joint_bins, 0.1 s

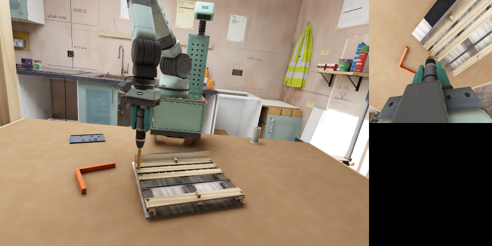R joints 45 38 40 118 -40 39 -139, 404 -125 949, -1 -1 -100, 30 95 -1, 31. Camera 1062 -43 1160, -96 8 -27, 5 99 11

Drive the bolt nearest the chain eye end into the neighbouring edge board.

128 128 128 128 128 128 128 0
